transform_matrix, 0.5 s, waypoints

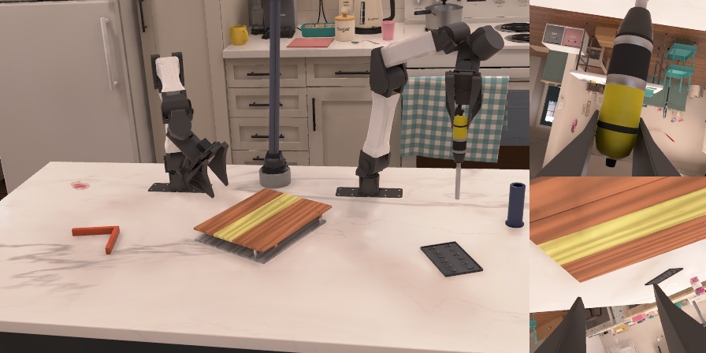R 368 -83 898, 18 71 -69, -90 40 18, 59. L 391 534 1090, 86 -14 -50, 16 99 -1, 32. Camera 2036 417 1634, -90 -20 -38, -19 98 -6
right matrix: -0.405 -0.897 0.178 0.368 -0.582 0.403 0.706 -0.083 -0.705 0.183 -0.685 0.898; gripper: 0.059
left matrix: -0.493 0.155 0.856 0.391 0.070 0.988 -0.139 0.534 -0.867 -0.008 -0.498 1.090; gripper: 0.032

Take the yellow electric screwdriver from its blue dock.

right matrix: -0.202 -0.978 0.048 0.376 -0.446 0.135 0.885 -0.004 -0.872 0.157 -0.463 0.938
left matrix: -0.416 0.565 0.712 0.430 0.270 0.825 -0.497 0.358 -0.868 -0.014 -0.496 1.080; gripper: 0.027
